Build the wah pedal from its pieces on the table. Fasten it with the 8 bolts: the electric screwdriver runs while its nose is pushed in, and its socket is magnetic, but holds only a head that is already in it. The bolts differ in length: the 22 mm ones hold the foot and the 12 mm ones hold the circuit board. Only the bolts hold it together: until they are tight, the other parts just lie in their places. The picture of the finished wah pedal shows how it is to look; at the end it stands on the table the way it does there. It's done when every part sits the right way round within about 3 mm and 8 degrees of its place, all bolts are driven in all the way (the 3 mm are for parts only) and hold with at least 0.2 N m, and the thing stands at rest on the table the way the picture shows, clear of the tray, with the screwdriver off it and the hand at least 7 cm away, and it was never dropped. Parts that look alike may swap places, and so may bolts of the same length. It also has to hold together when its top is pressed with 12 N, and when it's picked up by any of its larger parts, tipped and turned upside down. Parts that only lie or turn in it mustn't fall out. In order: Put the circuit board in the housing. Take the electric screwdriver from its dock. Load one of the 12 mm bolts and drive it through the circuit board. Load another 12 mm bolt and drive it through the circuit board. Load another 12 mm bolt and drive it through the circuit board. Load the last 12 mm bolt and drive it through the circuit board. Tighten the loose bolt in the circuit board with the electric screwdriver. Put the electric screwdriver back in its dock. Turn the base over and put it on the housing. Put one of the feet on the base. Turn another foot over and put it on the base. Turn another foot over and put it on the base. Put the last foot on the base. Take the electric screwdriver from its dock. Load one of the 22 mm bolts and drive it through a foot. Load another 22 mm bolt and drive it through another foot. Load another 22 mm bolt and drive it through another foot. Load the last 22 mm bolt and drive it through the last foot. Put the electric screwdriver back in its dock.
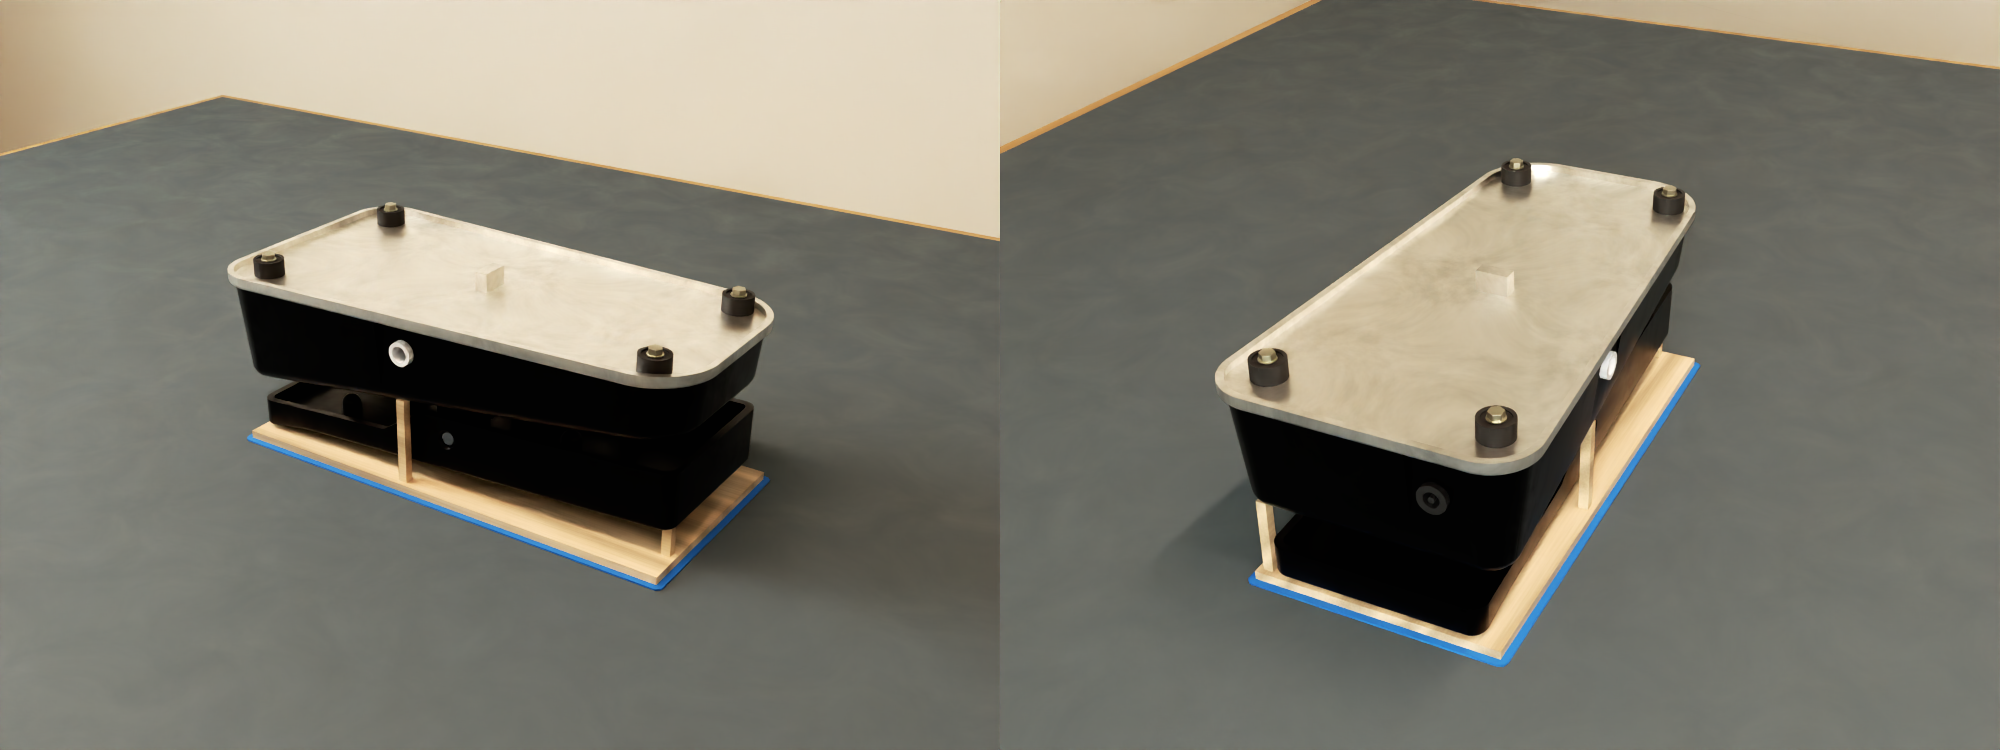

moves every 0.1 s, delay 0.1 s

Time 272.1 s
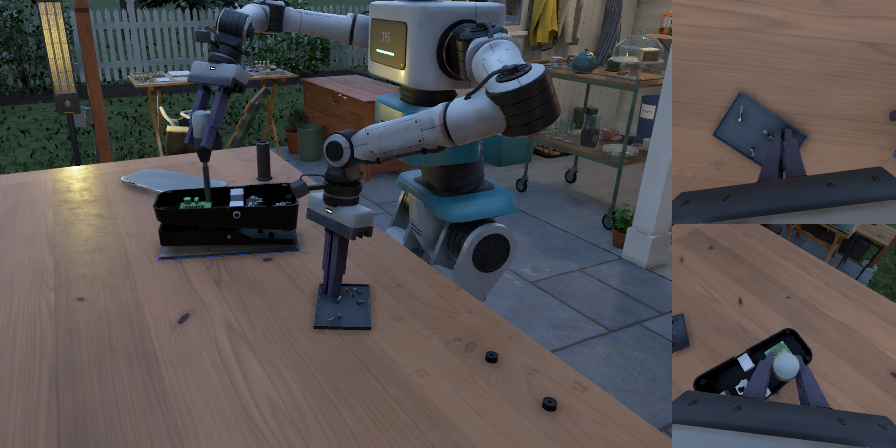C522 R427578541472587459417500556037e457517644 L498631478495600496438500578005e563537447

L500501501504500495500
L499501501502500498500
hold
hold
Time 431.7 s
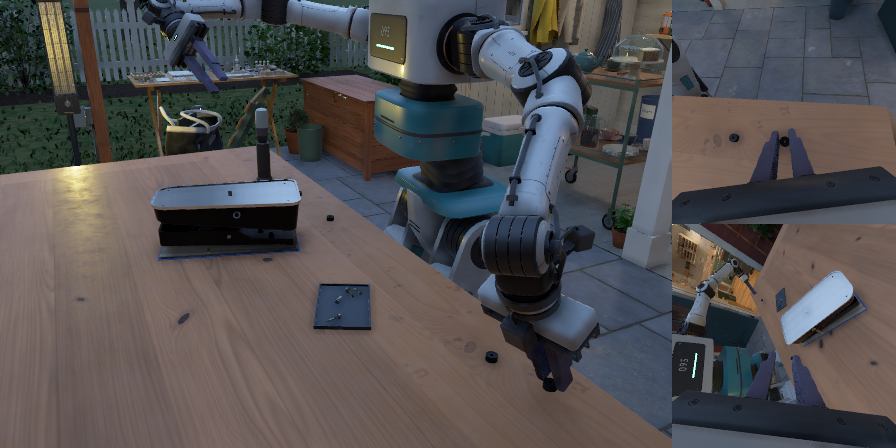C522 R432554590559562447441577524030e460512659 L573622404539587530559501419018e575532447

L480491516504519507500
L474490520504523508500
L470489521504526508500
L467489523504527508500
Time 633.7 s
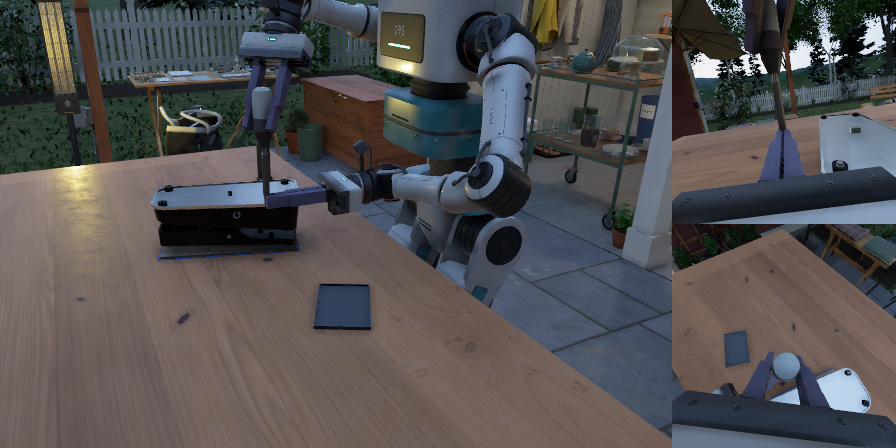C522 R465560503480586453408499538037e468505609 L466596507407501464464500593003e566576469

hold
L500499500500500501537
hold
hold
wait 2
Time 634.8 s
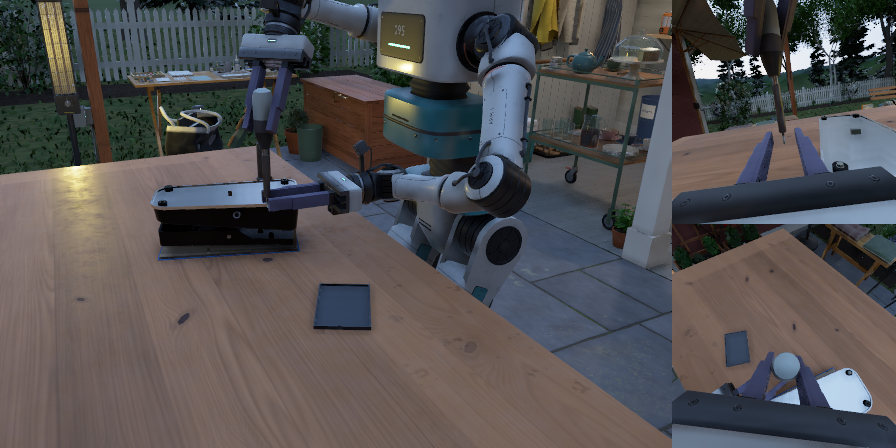C522 R465561503480586453408500539037e468506609 L466596507407500464464500593040e566576469

R500494500 L503501502
R500492500 L507501503
R499491501 L510500504
R494491504500501500500 L514500502500502499500
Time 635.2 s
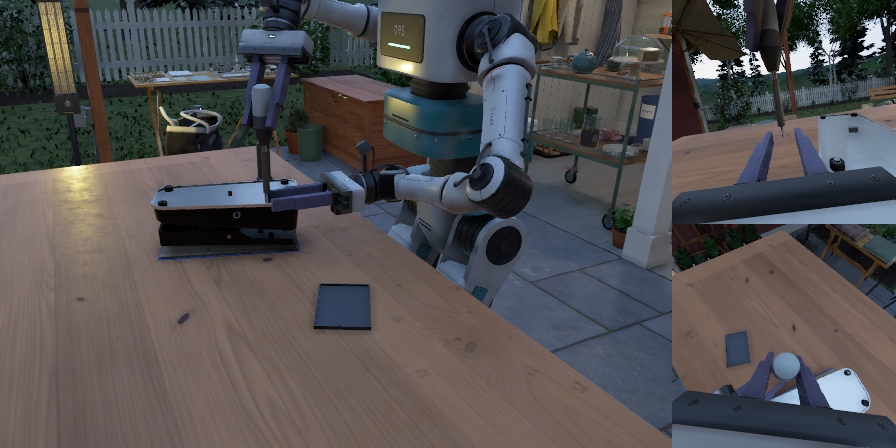C522 R465559503480586453408500539037e468505609 L468596508407501464464500593040e567576469

R488492509500504499500 L519501499500503499500
R480494513501506499500 L524501494500503500500e518488487
R472497517501506499500 L528500488500502500500
R465500523500507499500 L531500482500502500500
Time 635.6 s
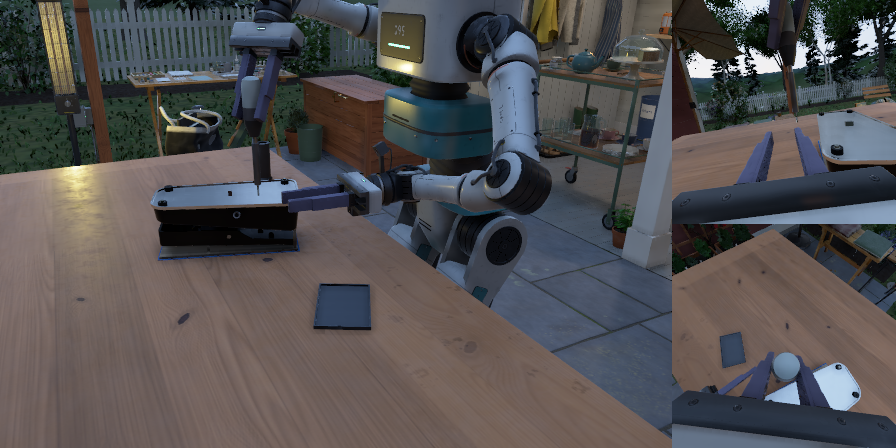C522 R458556507478587455410500544037e467504612 L477596506405502468468500595040e573573466

R460502528500509499500 L533500478500501500500
R457500530501509499500 L532499477500499500500
R456499531501508500500 L531500476500497501500
R455499530501508500500 L528501478499496501500
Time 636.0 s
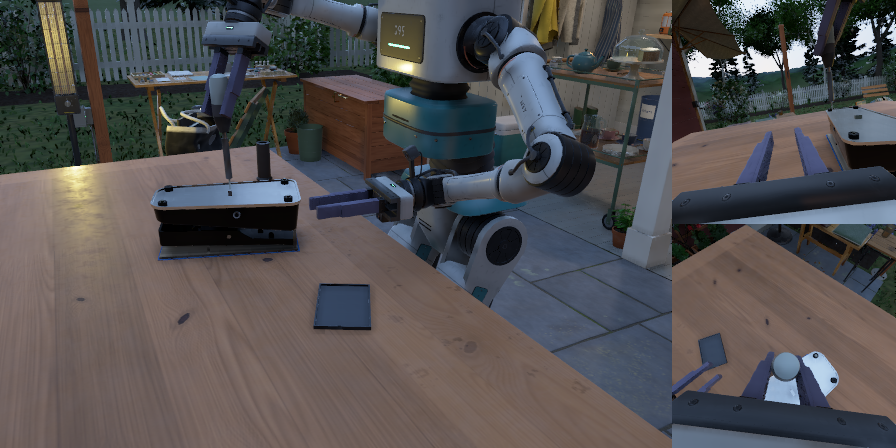C522 R441556519474587458416502555037e464505621 L491596496405502468468500595040e586564459

R455501529500508501500 L523500483499497501500
R455501527500508501500 L513500490500498501500e504493497
R456502526500508501500
R459504524500508501500
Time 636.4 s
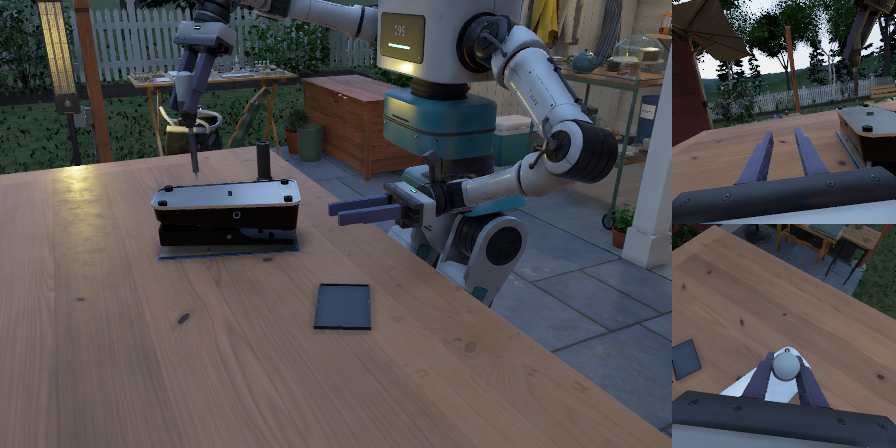C522 R421557531469587462423501564037e462507629 L499597490406501465465500594040e592558457

R464506521500508502500
R474507516500507502500
R482508513500505501500
R489508508500503501500e499501505
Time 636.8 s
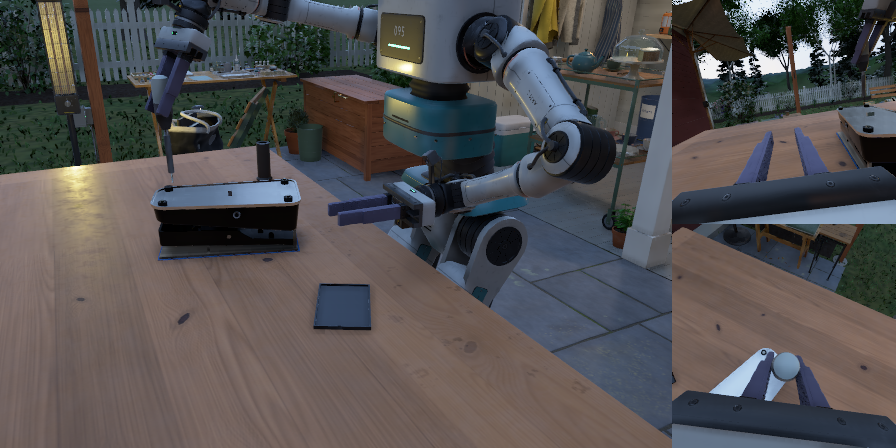C522 R407561540463586465431500572037e461510632 L499597490407501464464500593040e591558457

R495507505
R499503502 L501500500
hold
hold
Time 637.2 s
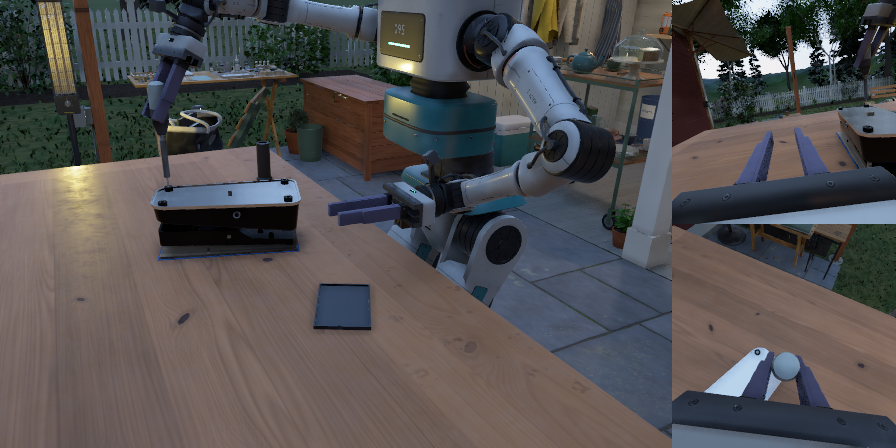C522 R405563542462586466432499573037e461511634 L499597490407501464464500593040e591558457

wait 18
R501500501
hold
R500502501
R500503501
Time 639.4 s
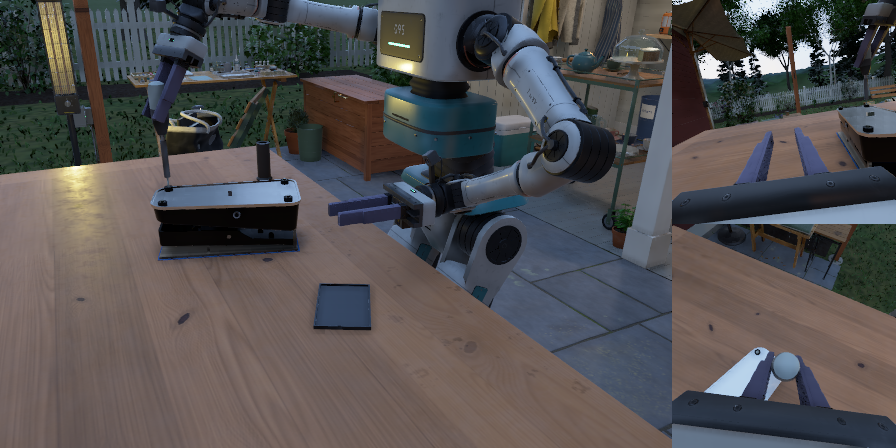C522 R405563542462586466432499573037e461511634 L499597490407501464464500593040e591558457

R500502501
hold
hold
hold
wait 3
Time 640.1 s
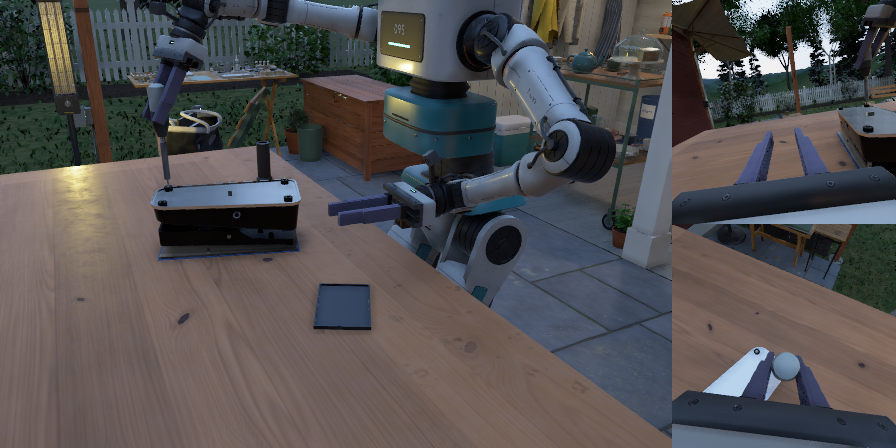C522 R405565542462586466432499573037e460511634 L499597490407501464464500593040e591558457

R500500501
hold
R501501501
R501502501
R500503501
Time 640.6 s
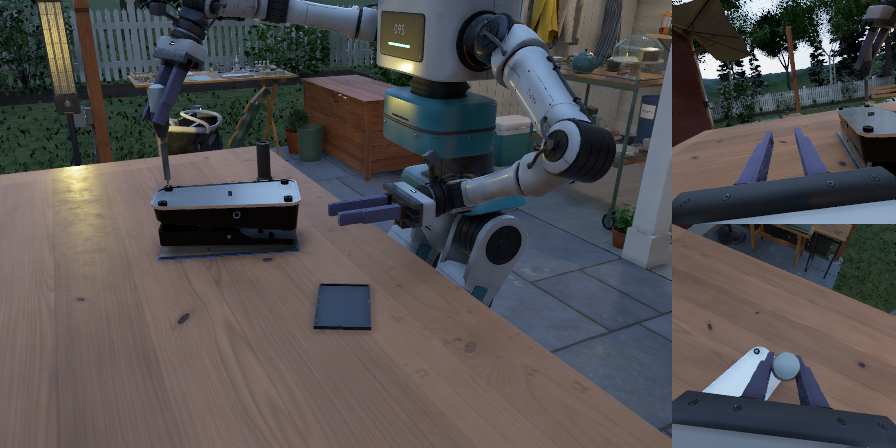C522 R405565543462586466432499573037e460512635 L499597490407501464464500593040e591558457

R500503501
R501504501
R501505500
R501505500500500499500
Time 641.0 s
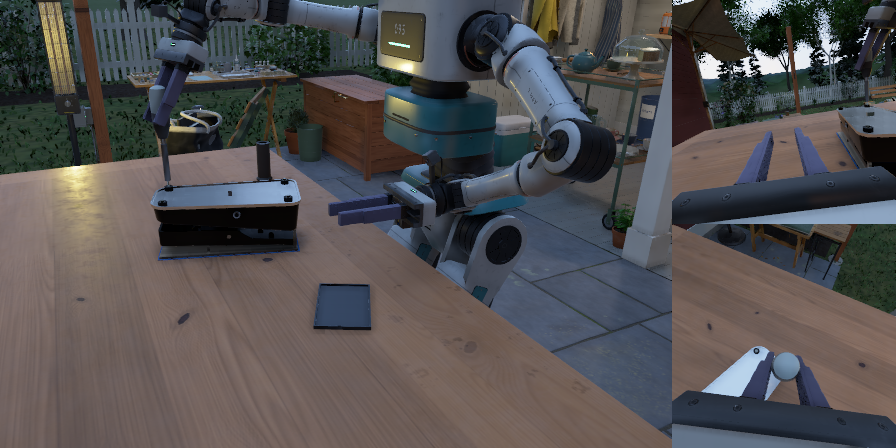C522 R405566543462586466432499573037e460512635 L499596490407501464464500593040e591558457

R500504500
hold
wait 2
R501502500
R501498500
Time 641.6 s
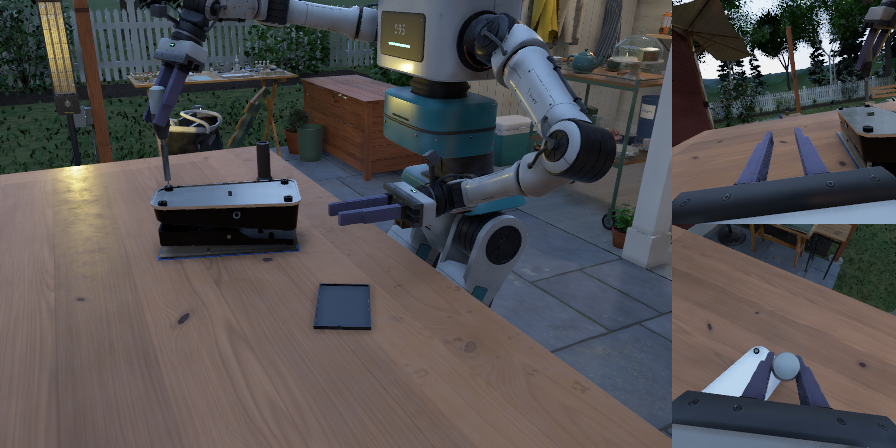C522 R405566543462586466432499573037e460512635 L499596490407501464464500593040e591558457

R501495501
hold
R501497500
R501500500
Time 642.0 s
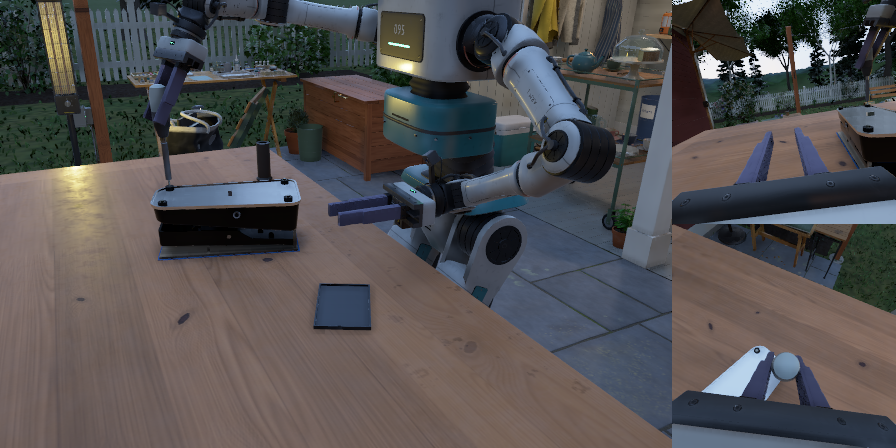C522 R405565543463586466432500573037e460511635 L499597490407501464464500593040e591558457

R500502500
R500503500
R500503500
R500504500
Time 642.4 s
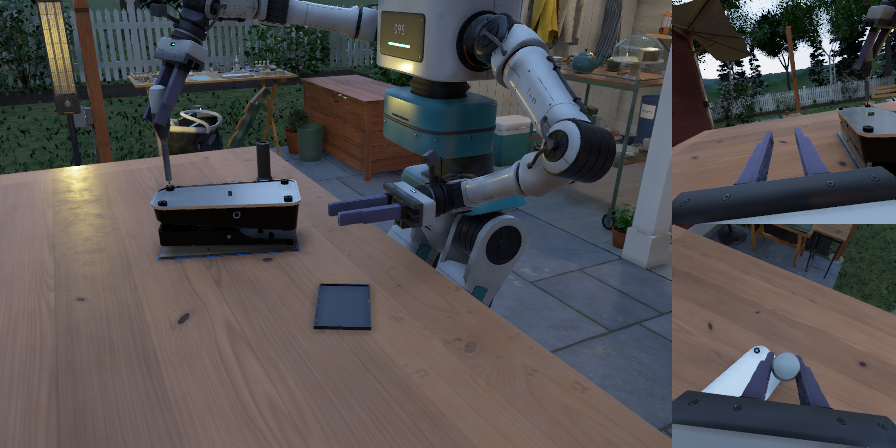C522 R405566543463586466432500573037e460512635 L499596490407501464464500593040e591558457

R500505500
hold
hold
hold
hold
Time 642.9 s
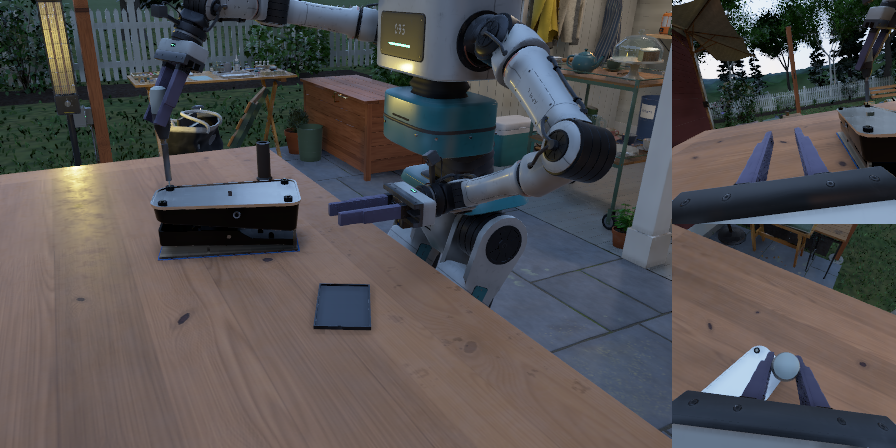C522 R405566543463586466432500573037e460512635 L499596490407501464464500593040e591558457

hold
R499503500
R499499501
R499495501
R499495500
R499496499
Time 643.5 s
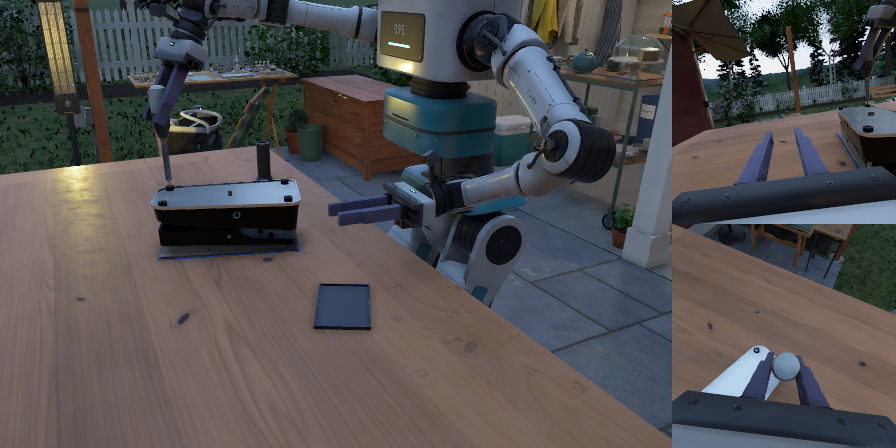C522 R405565543463586466432500573037e460512635 L499597490407501464464500593040e591558457

R501500499
R501502500
R500503500
R500503500
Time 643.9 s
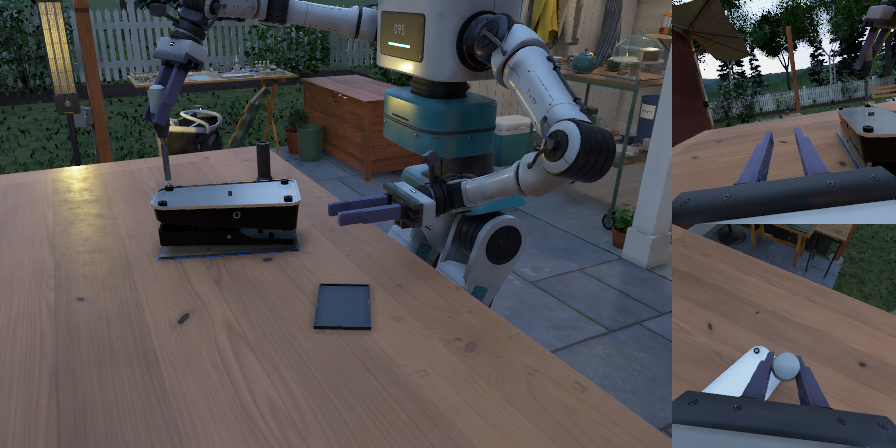C522 R405566543463586466432500573037e460512635 L499596490407501464464500593040e591558457

R501504500
R501505500
hold
hold
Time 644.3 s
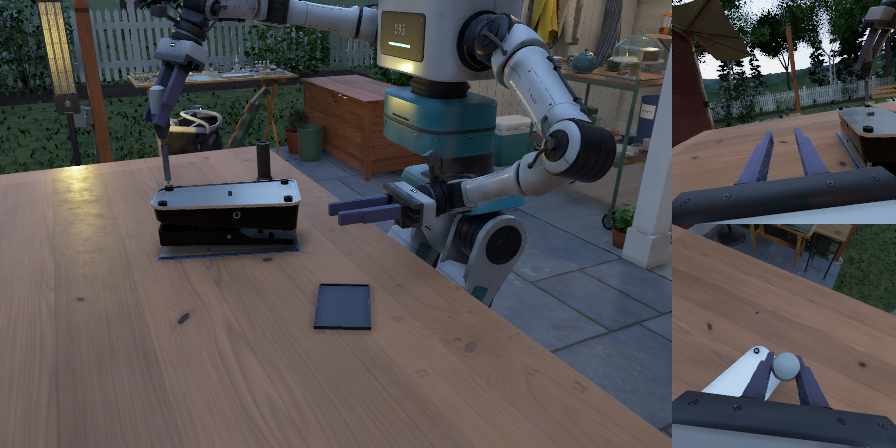C522 R405566543462586466432499573037e460512635 L499596490407501464464500593040e591558457

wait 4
R500499499
R501494499
R500495498
hold
R500500500
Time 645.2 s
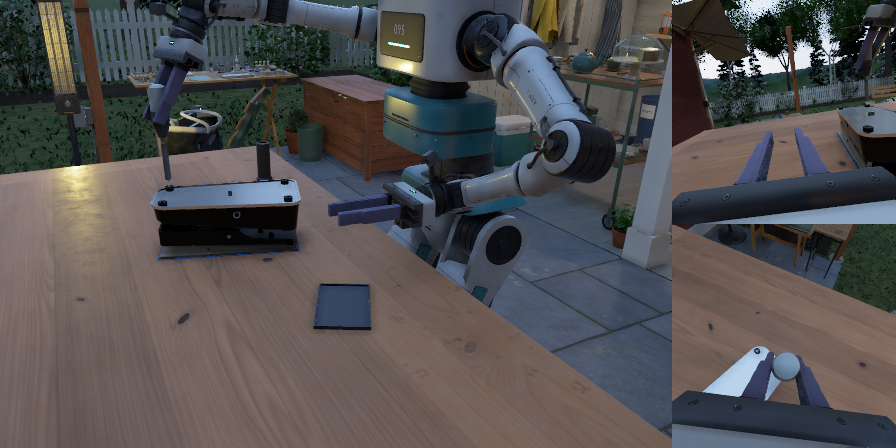C522 R405565542463586466432500573037e460512635 L499597490407501464464500593040e591558457

R499502500
R499503501
R500503501
R501503501
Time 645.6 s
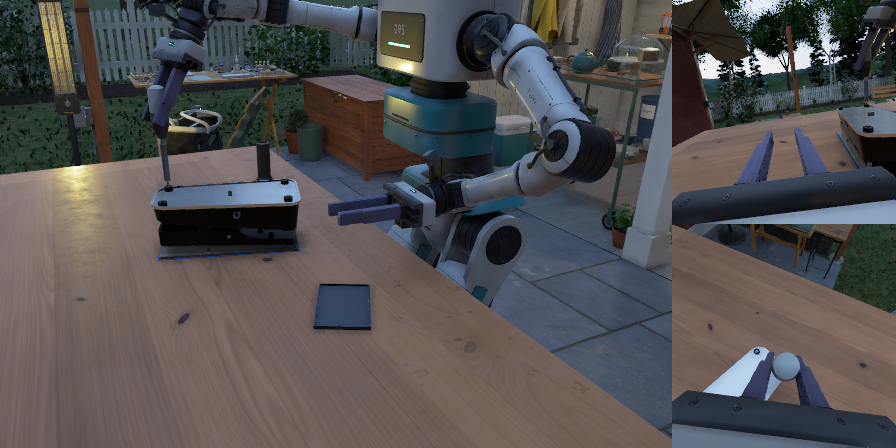C522 R405566542463586466432500573037e460512634 L499596490407501464464500593040e591558457

R501502500
hold
R500499500
hold
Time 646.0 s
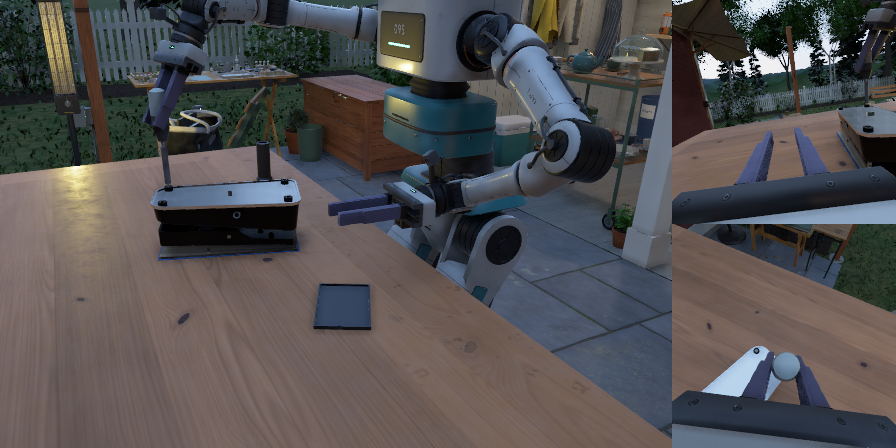C522 R405567543463586466432500573037e460513635 L499596490407501464464500593040e591558457

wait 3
R500501500
R500504500
R500505500
R500506500
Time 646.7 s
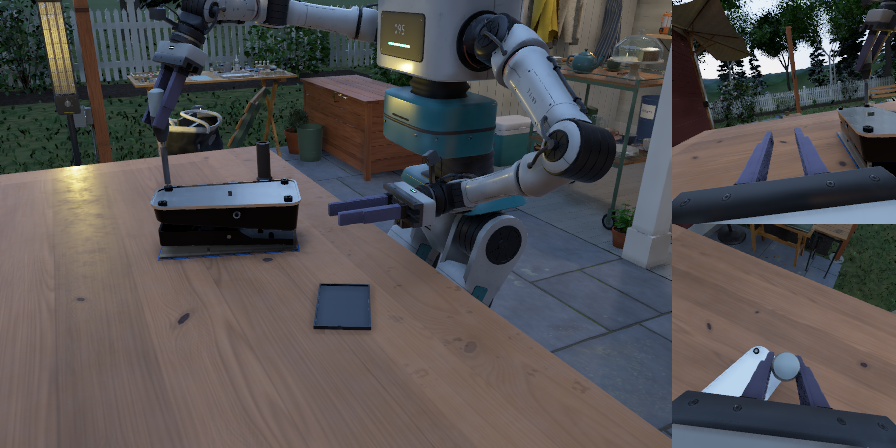C522 R405567543463586466432500573037e460513635 L499596490407501464464500593040e591558457

hold
R500505500
hold
R501505500
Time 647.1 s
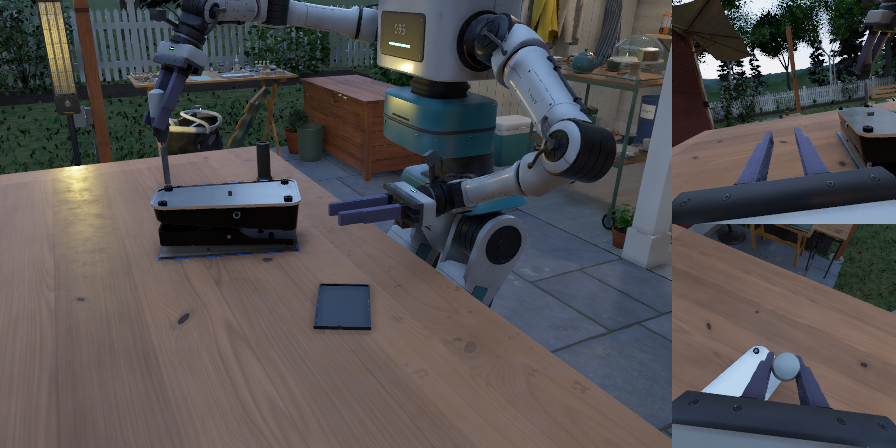C522 R405568543463586466432500573037e460513635 L499596490407501464464500593040e591558457

R501506500
hold
hold
hold
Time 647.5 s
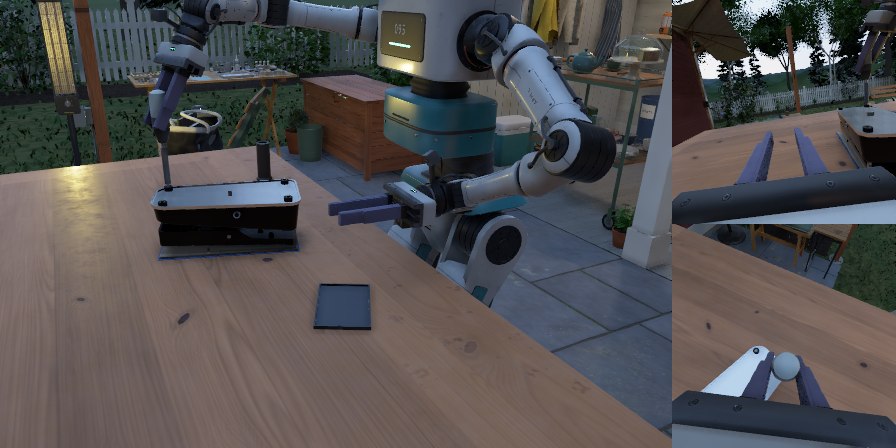C522 R405568542462586466432499573037e460513635 L499596490407501464464500593040e591558457

R500506501
hold
hold
R500505500
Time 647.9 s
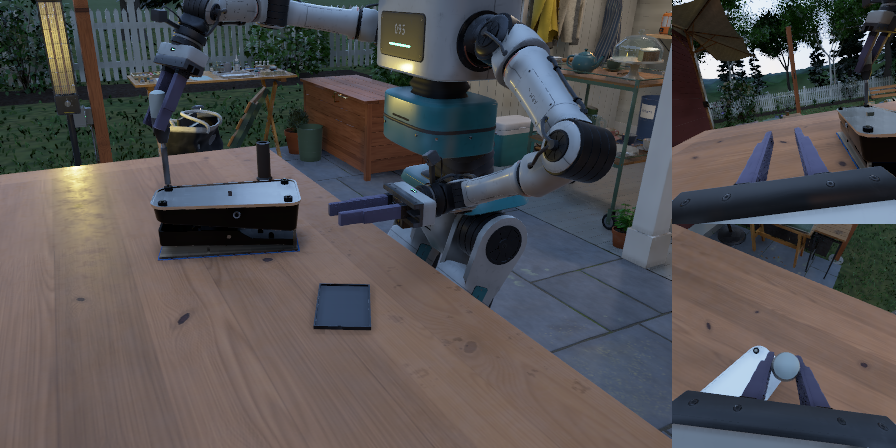C522 R405568543462586465432500573037e460513635 L499596490407501464464500593040e591558457

hold
hold
hold
hold
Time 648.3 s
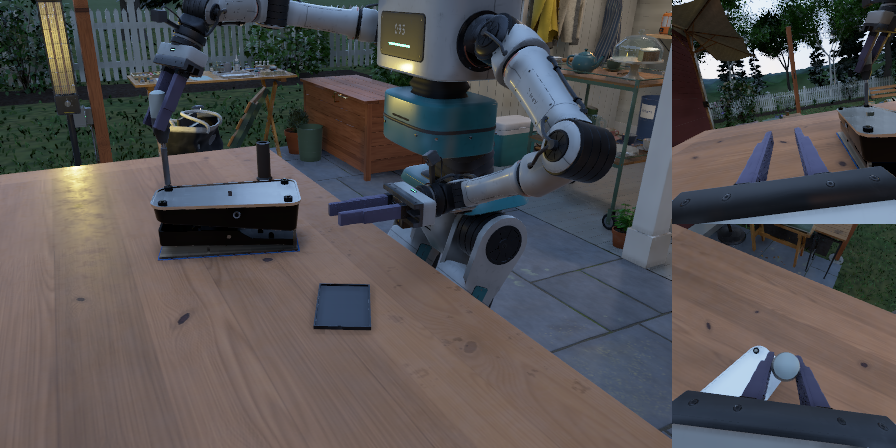C522 R405568543462586466432500573037e460513635 L499596490407501464464500593040e591558457

hold
hold
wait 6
R500505500
hold
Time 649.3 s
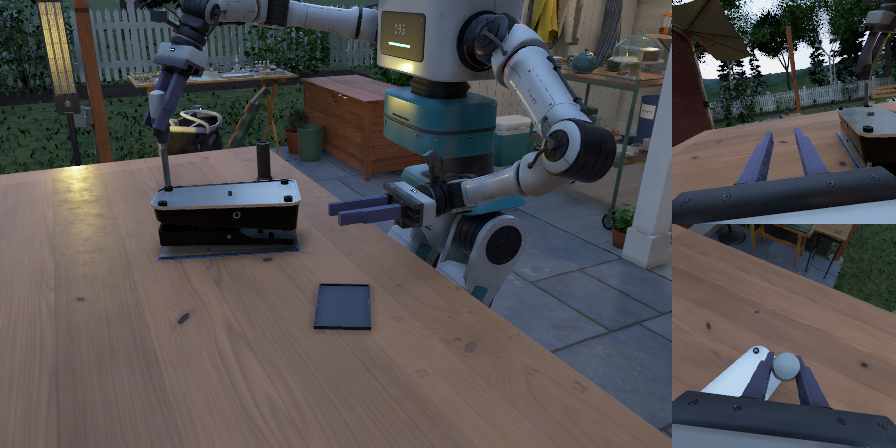C522 R405568543462586466432500573037e460513635 L499596490407501464464500593040e591558457

hold
hold
R500505501
hold
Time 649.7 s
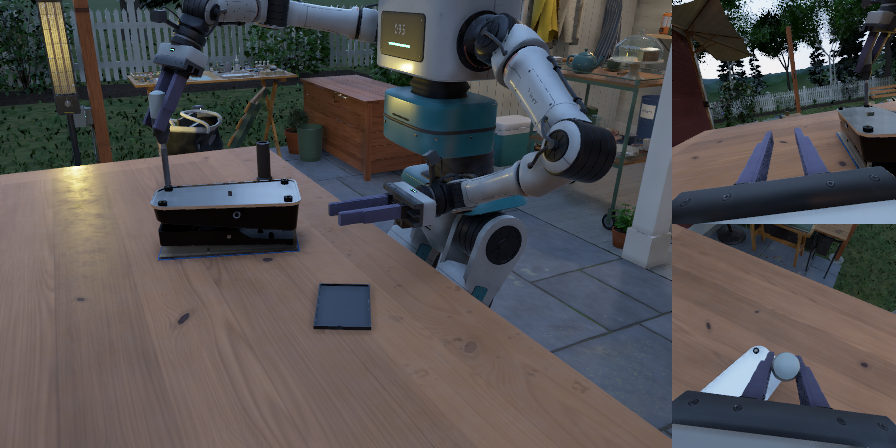C522 R405568543462586466432500573037e460513635 L499596490407501464464500593040e591558457

R500506501
hold
R500506500
hold
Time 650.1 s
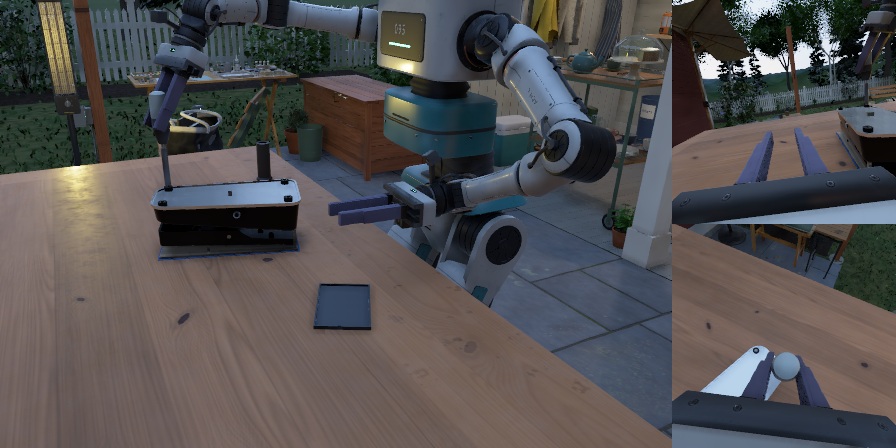C522 R405568543462586465432500573037e460513635 L499596490407501464464500593040e591558457

R500506501
R500506501
hold
hold
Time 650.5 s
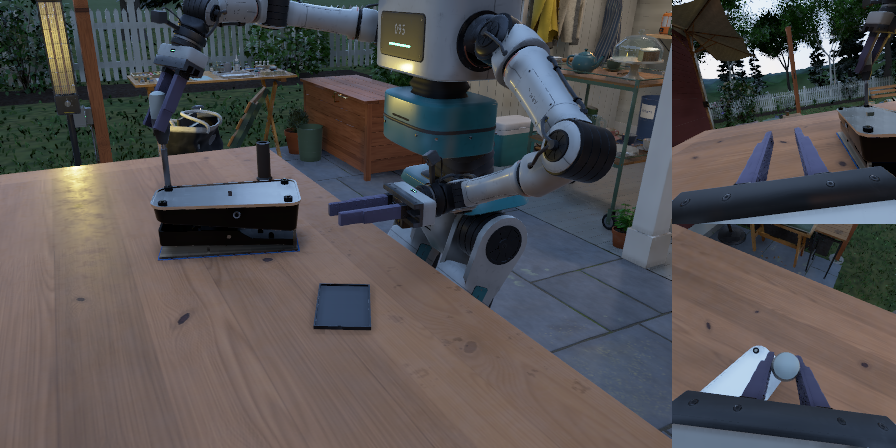C522 R405569543462586465432500573037e460514635 L499596490407501464464500593040e591558457

hold
R500506500
hold
R500506500
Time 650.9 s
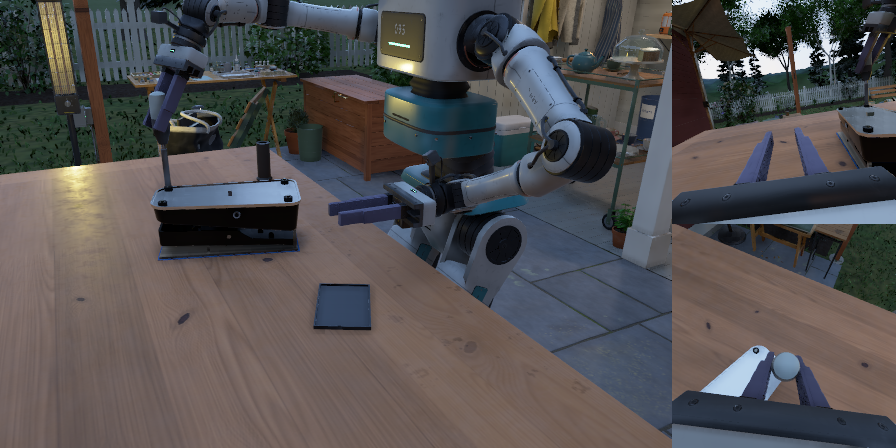C522 R405569543462586465432500573037e460514635 L499596490407501464464500593040e591558457

R500506500
R500506500
hold
R500506500
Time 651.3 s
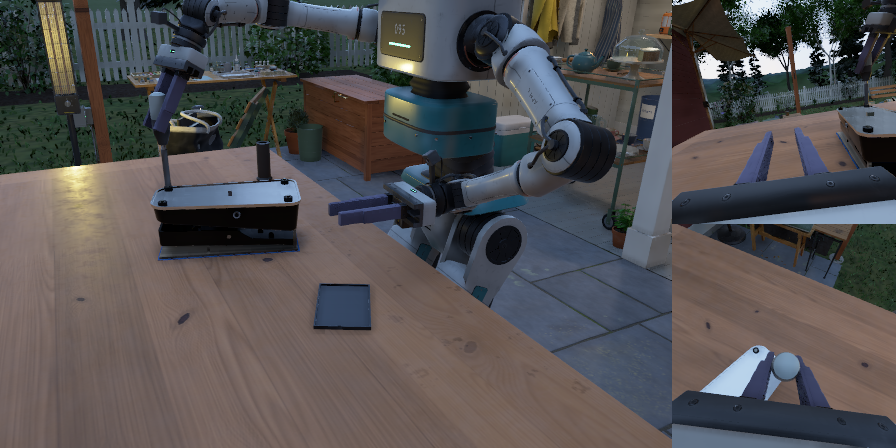C522 R405569543462586466432500573037e460514635 L499596490407501464464500593040e591558457

hold
R500506500
hold
R500506500
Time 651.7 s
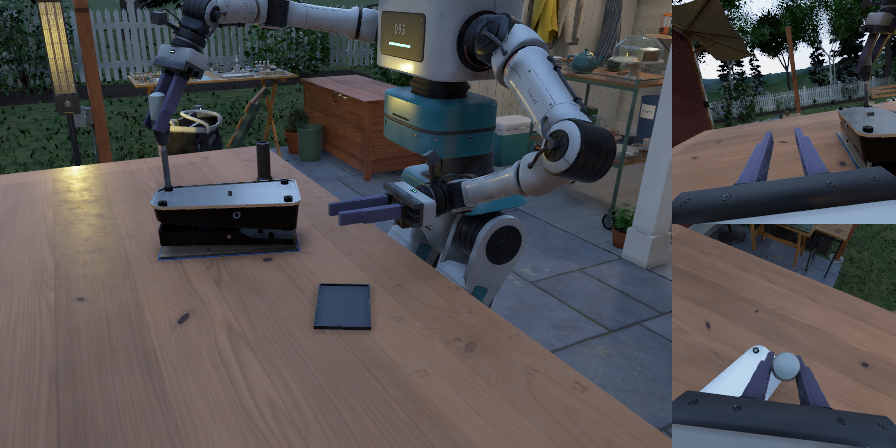C522 R405569543462586466432500573037e460514635 L499596490407501464464500593040e591558457

R500506501
hold
R500506501
hold
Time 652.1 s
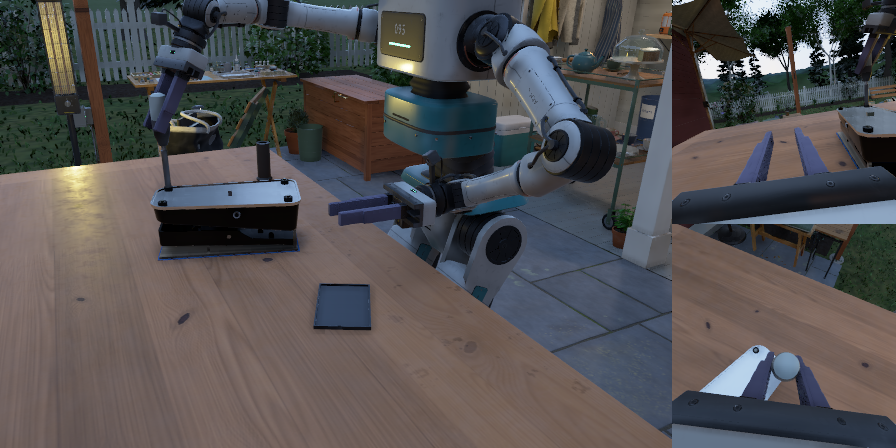C522 R405569543462586465432500573037e460514635 L499596490407501464464500593040e591558457

R500506500
hold
hold
hold
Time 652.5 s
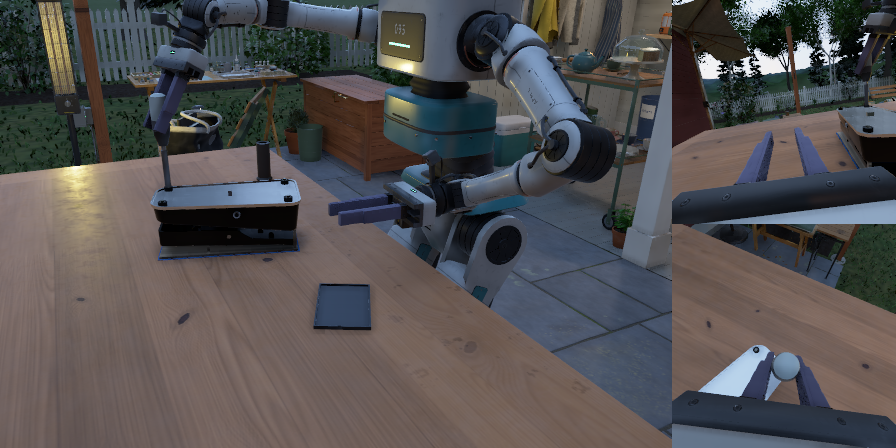C522 R405570543463586465431500572037e460514635 L499596490407501464464500593040e591558457

R500506500500501500500
hold
hold
hold
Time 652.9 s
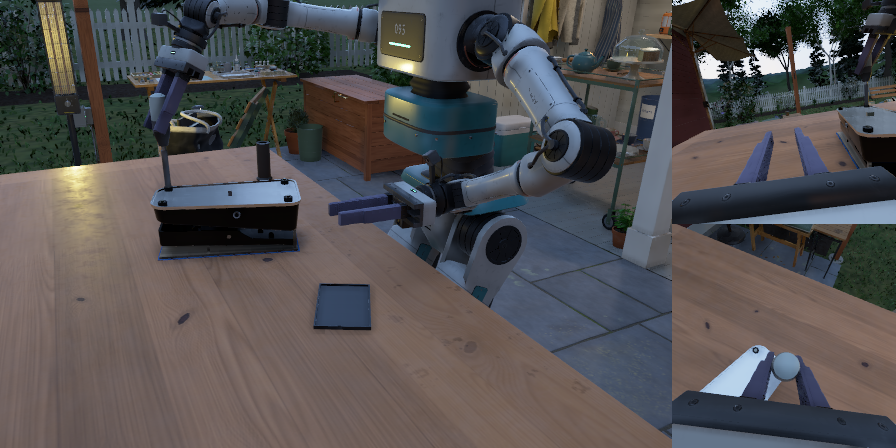C522 R405570543462586466432499574037e460514635 L499596490407501464464500593040e591558457

hold
hold
hold
hold
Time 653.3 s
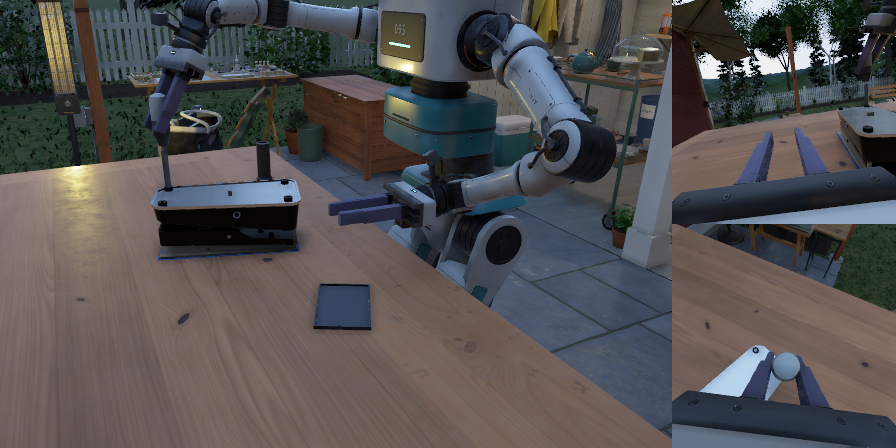C522 R405570543462586466432499574037e460514635 L499596490407501464464500593040e591558457

hold
hold
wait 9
R500504500
R500500500
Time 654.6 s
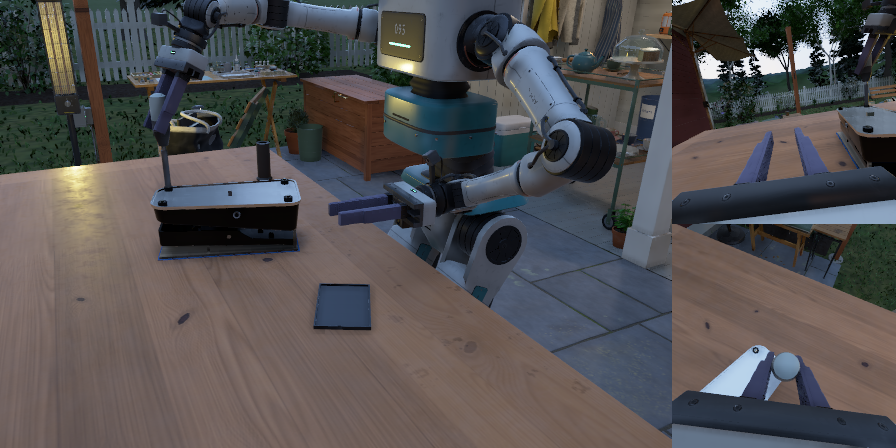C522 R405570543462586466432499574037e460514635 L499596490407501464464500593040e591558457

R501498500
R501499500
R501497500
R500494500
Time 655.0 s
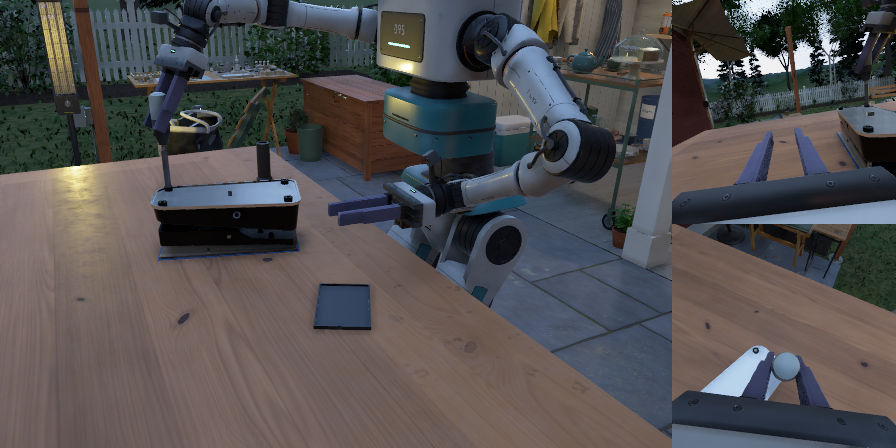C522 R405569543462586466432499574037e460513635 L499597490407501464464500593040e591558457

R501489502500501500500
R503485506501503500500
R506486513502507500500
R508487521503510500500
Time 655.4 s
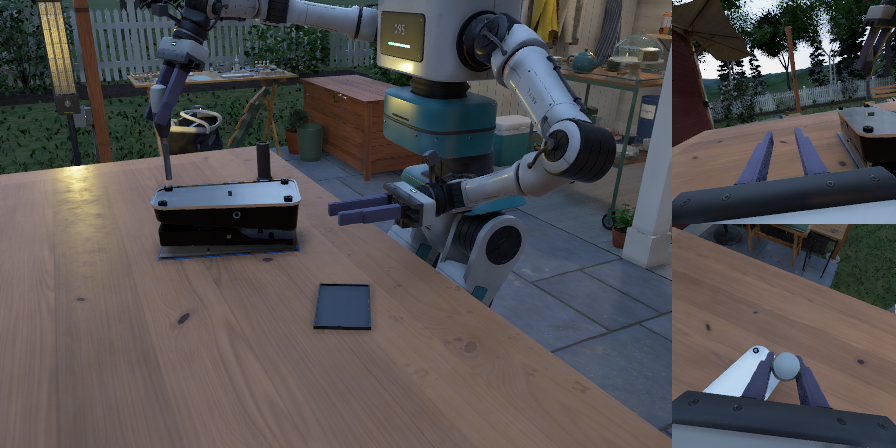C522 R406565544461586468435499576037e460512635 L499596490407501464464500593040e591558457

R512487530503513501500 L500500500
R516488540503516501500
R518491548503517501500e506484528
R518493552503517500500
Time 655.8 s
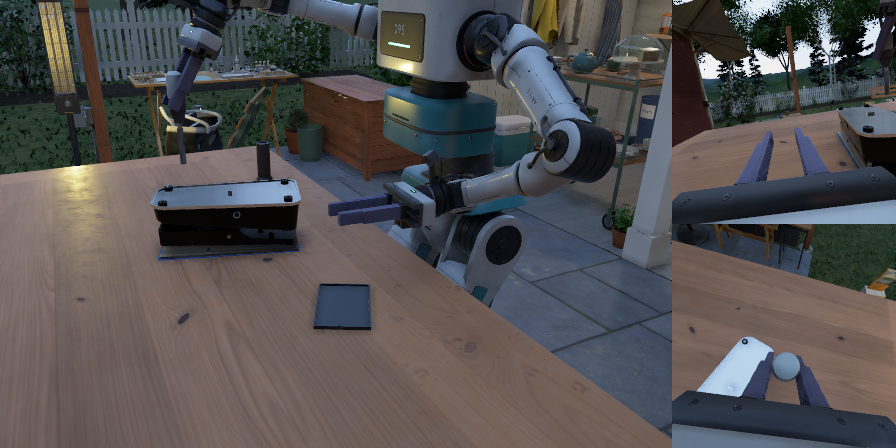C522 R411560559454586480452495588037e462506643 L499596490407501464464500593040e591558457

R518494554502517500500
R519495554502516500500
R519497555502515501500
R518499554501515501500
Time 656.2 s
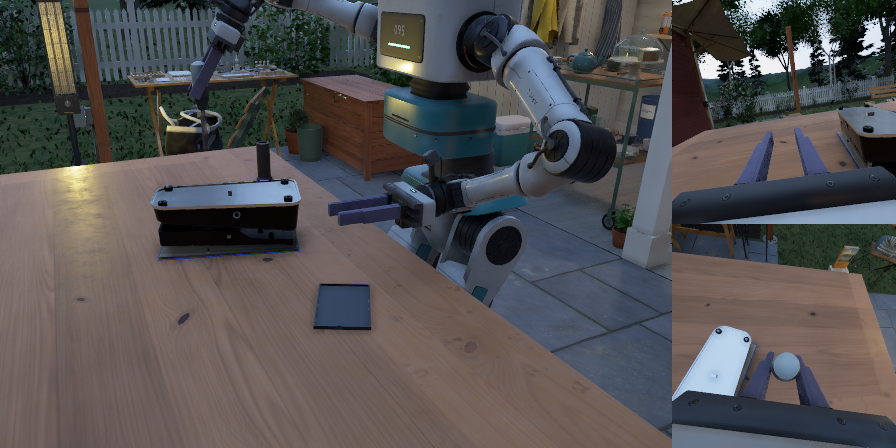C522 R420557582450586494475492596037e465502658 L499596490407501464464500593040e591558457

R518499553500516500500
R518500553500516500500
R518500554500516500500e517503534
R516500555500516500500
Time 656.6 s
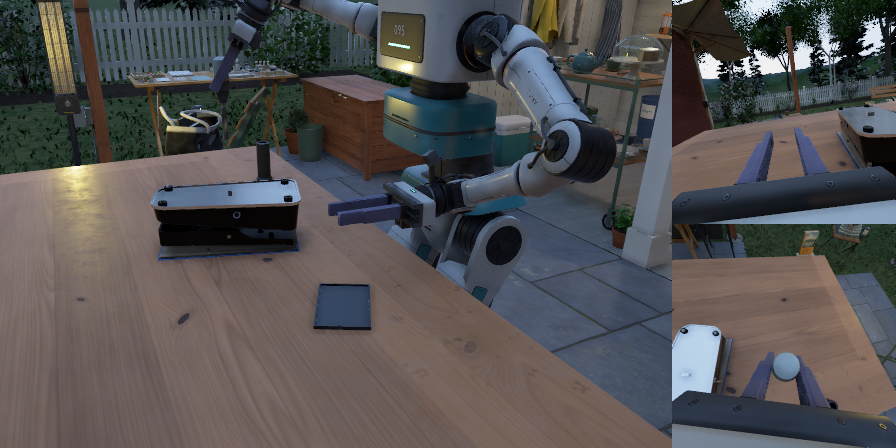C522 R427557605448585505498492600037e471503674 L499596490407501465465500593040e591558457

R516501556499517500500
R517503555499518501500
R518505554499519500500
R517506553498521500500
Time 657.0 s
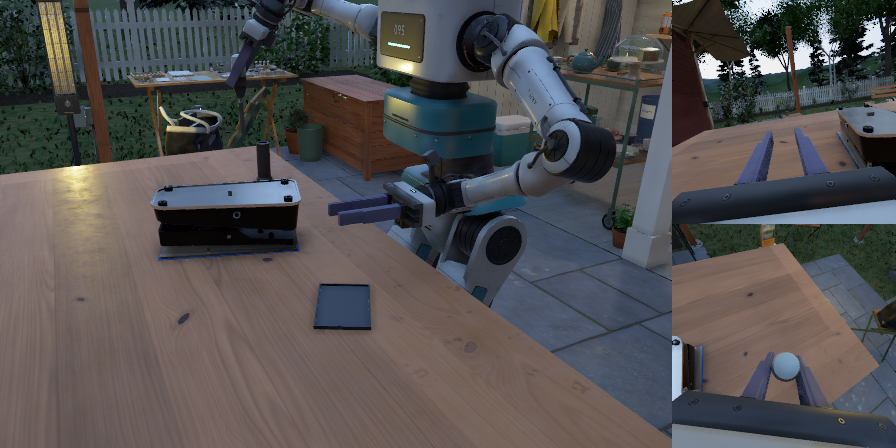C522 R436558631450585518527495596037e483509693 L499596490407501465465500593040e591558457

R516509550498521500500
R516513544498519500500
R513516536498517499500
R509516528498514499500
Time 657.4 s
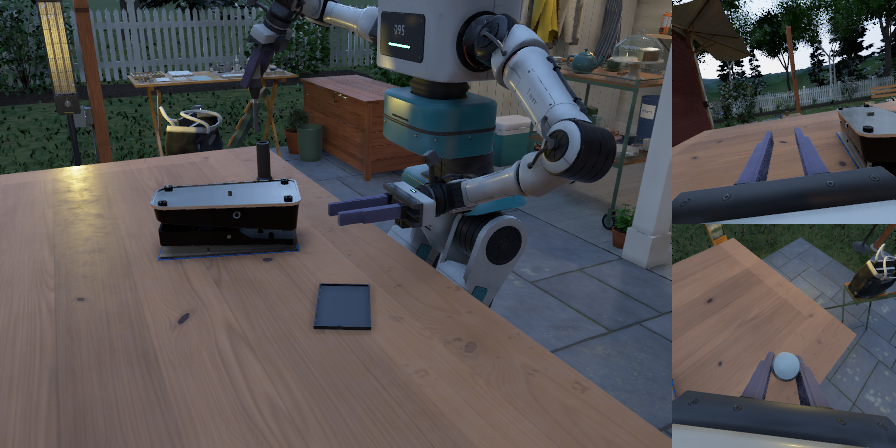C522 R442564651457586528553499585037e493517703 L499596490407501464464500593040e591558457

R505514519499509500500
R502513510500505500500
R501509503
hold
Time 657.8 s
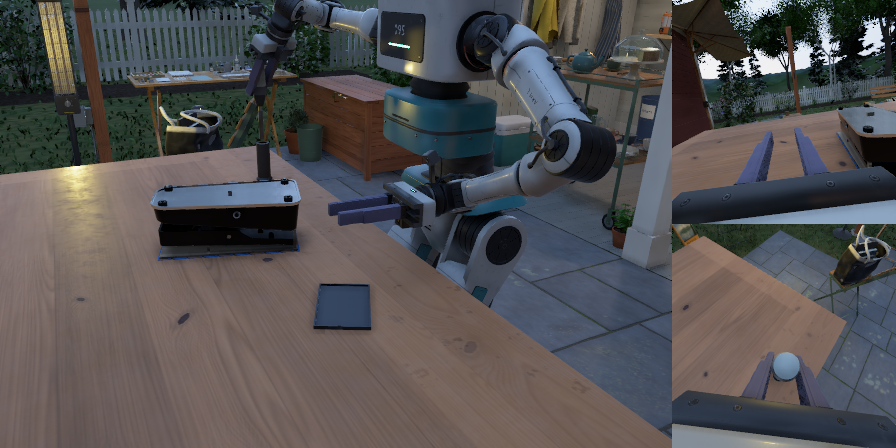C522 R444570656460586531561500579037e496520705 L499596490407501464464500593040e591558457

hold
hold
R500499500
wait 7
R501501500
R501505501
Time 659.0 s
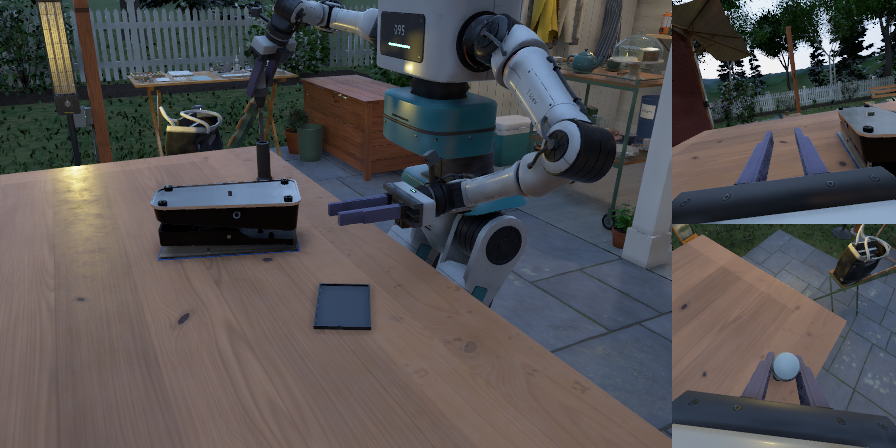C522 R444570656460586531561500580037e496520705 L499596490407501464464500593040e591558457

R500512502
R500520502499500500500
R500528501
R501535500
